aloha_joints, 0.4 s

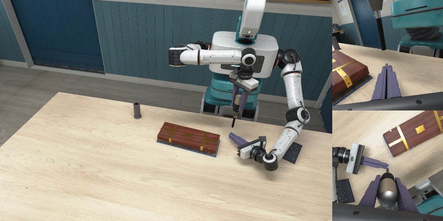R joints 108 14 -84 104 -70 96 134, 350 0 229, -1 1 -100, -67 -74 0, 37. L joints 51 14 -61 50 -57 107 -107, 358 7 37, -76 -61 -24, -63 78 0, 2. Torso joints 291. Base. Camera 1331 -130 938, -76 -17 -62, -22 97 0
[0.898, 0.248, -1.071, 0.878, -1.002, 1.859, -1.862, 0.01, 1.883, 0.250, -1.465, 1.809, -1.226, 1.672, 2.332, 0.29, 0.291, 0.000, 0.000, 0.000]

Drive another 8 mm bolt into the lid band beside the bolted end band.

[0.899, 0.255, -1.068, 0.896, -0.999, 1.856, -1.850, 0.00, 1.885, 0.251, -1.463, 1.810, -1.224, 1.673, 2.332, 0.00, 0.291, 0.000, 0.000, 0.000]
